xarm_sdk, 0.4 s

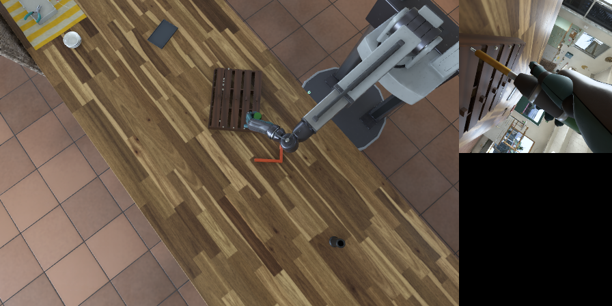R 660 -187 173, -47 -85 -26, 88 -45 -11, 0, tips 64 97 78, 21 44 87, 5 34 82, -11 34 77, -28 41 74. Base. Camera 1005 122 1434, -11 -17 -98, -79 61 -2
arm.set_servo_cartesian([659.9, -186.8, 173.3, -156.7, 73.6, 85.3])
arm.set_gripper_position(0)
arm.move_thumb(64.3, 96.8, 78.2)
arm.move_index(21.3, 43.6, 87.5)
arm.move_middle(4.9, 34.4, 81.7)
arm.move_ring(-11.2, 33.9, 77.3)
arm.move_little(-27.5, 41.3, 73.5)
base.move(0.0, 0.0, 0.0)

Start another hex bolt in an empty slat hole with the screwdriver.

arm.set_servo_cartesian([659.9, -186.7, 173.8, -157.0, 73.3, 85.0])
arm.move_thumb(64.9, 95.5, 79.4)
arm.move_index(21.3, 41.4, 81.7)
arm.move_middle(5.0, 33.7, 73.9)
arm.move_ring(-11.4, 33.7, 71.9)
arm.move_little(-27.4, 40.5, 71.6)
